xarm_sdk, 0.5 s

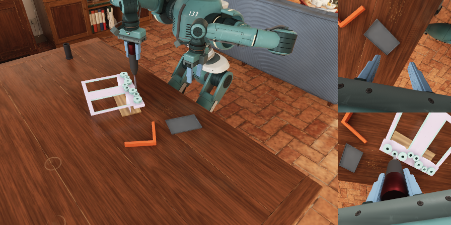R 468 51 1046, 0 0 -100, 39 -92 0, 38. L 321 281 992, 0 -1 -100, -98 -17 0, 60. Base. Camera 1015 898 1554, -52 -57 -64, -75 66 2
right.set_servo_cartesian([467.6, 50.8, 1046.3, -179.8, 0.1, 22.8])
right.set_gripper_position(291)
left.set_servo_cartesian([320.7, 280.8, 992.1, 179.9, -0.3, -80.0])
left.set_gripper_position(464)
base.move(0.0, 0.0, 0.0)

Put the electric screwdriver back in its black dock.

right.set_servo_cartesian([467.3, 50.5, 1047.8, -179.7, 0.1, 22.7])
right.set_gripper_position(215)
left.set_servo_cartesian([320.5, 280.5, 992.4, 179.9, -0.3, -80.0])
base.move(0.0, -42.2, 0.0)
